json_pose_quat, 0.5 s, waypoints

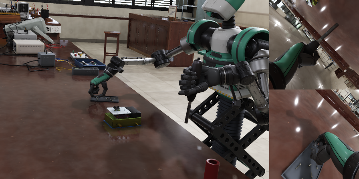R 628 -270 12, 3 5 -100, 100 2 3, 1, tips 18 35 106, 19 59 108, 6 43 74, -10 40 66, -21 39 59. L 578 496 279, 93 35 -11, -32 93 17, 0, tips 35 -62 103, 20 -35 70, 6 -34 71, -9 -30 68, -21 -30 68. Base. Camera 1105 1400 540, -37 -89 -26, -93 36 8
{"right": {"position": [0.628, -0.270, 0.012], "rotation": [0.007, -0.698, -0.715, -0.030], "gripper": 0.001, "thumb": [0.018, 0.035, 0.106], "index": [0.019, 0.059, 0.108], "middle": [0.006, 0.043, 0.074], "ring": [-0.010, 0.040, 0.066], "little": [-0.021, 0.039, 0.059]}, "left": {"position": [0.578, 0.496, 0.279], "rotation": [0.644, -0.067, 0.742, 0.174], "gripper": 0.000, "thumb": [0.035, -0.062, 0.103], "index": [0.020, -0.035, 0.070], "middle": [0.006, -0.034, 0.071], "ring": [-0.009, -0.030, 0.068], "little": [-0.021, -0.030, 0.068]}, "base": [0.000, 0.000, 0.000]}

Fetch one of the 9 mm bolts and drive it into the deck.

{"right": {"position": [0.628, -0.269, -0.004], "rotation": [0.007, -0.696, -0.718, -0.029], "little": [-0.021, 0.039, 0.060]}, "left": {"position": [0.577, 0.496, 0.280], "rotation": [0.642, -0.067, 0.744, 0.174], "thumb": [0.035, -0.064, 0.102], "index": [0.019, -0.045, 0.058], "middle": [0.005, -0.044, 0.055], "ring": [-0.010, -0.040, 0.049], "little": [-0.023, -0.040, 0.045]}}
